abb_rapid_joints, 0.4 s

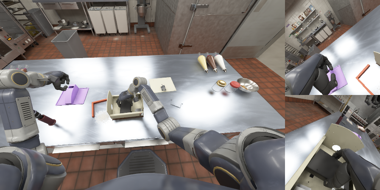R joints -22 39 -4 60 37 -85 -61, 481 94 51, -7 0 -100, 2 100 -1, 70, tips 15 5 125, 23 89 126, 6 89 125, -10 43 56, -22 41 51. L joints 67 50 -42 102 46 -89 -2, 504 398 262, 14 0 -99, -99 0 -14, 3, tips 18 -34 106, 18 -60 108, 6 -44 74, -10 -40 66, -21 -39 60. Torso joints 580. Base. Camera 107 -3 672, 59 -5 -80, -7 -100 0
T_ROB_R: MoveAbsJ [-21.9,38.8,-4.0,59.8,36.8,-84.5,-61.2], vmax, fine, tool0;
T_ROB_R: g_MoveTo 69.6;
T_ROB_R: Set_thumb [15.2,4.6,125.1];
T_ROB_R: Set_index [23.5,89.1,125.8];
T_ROB_R: Set_middle [5.9,89.1,125.2];
T_ROB_R: Set_ring [-10.1,43.0,55.9];
T_ROB_R: Set_little [-21.9,41.4,51.1];
T_ROB_L: MoveAbsJ [66.9,49.7,-41.7,102.4,46.2,-89.0,-1.6], vmax, fine, tool0;
T_ROB_L: g_MoveTo 3.4;
T_ROB_L: Set_thumb [17.6,-33.6,106.1];
T_ROB_L: Set_index [18.4,-60.0,107.7];
T_ROB_L: Set_middle [6.4,-44.1,73.7];
T_ROB_L: Set_ring [-10.1,-39.8,66.0];
T_ROB_L: Set_little [-21.4,-39.1,59.6];
Set_torso [580.0];
Set_base [0.0,0.0,0.0];

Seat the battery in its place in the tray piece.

T_ROB_R: MoveAbsJ [-21.7,39.0,-4.0,60.7,36.8,-85.5,-60.7], vmax, fine, tool0;
T_ROB_R: g_MoveTo 55.0;
T_ROB_R: Set_thumb [17.1,40.0,120.2];
T_ROB_R: Set_index [22.4,71.4,124.9];
T_ROB_R: Set_middle [6.2,70.3,122.2];
T_ROB_R: Set_ring [-10.2,43.3,55.7];
T_ROB_R: Set_little [-21.5,41.4,51.1];
T_ROB_L: MoveAbsJ [67.0,49.6,-41.7,102.5,46.2,-89.0,-1.6], vmax, fine, tool0;
T_ROB_L: g_MoveTo 3.2;
T_ROB_L: Set_index [18.1,-59.3,107.6];
T_ROB_L: Set_middle [6.3,-44.2,73.1];
T_ROB_L: Set_ring [-10.1,-40.5,65.2];
T_ROB_L: Set_little [-21.2,-39.1,59.3];
Set_base [-0.1,0.1,0.0];
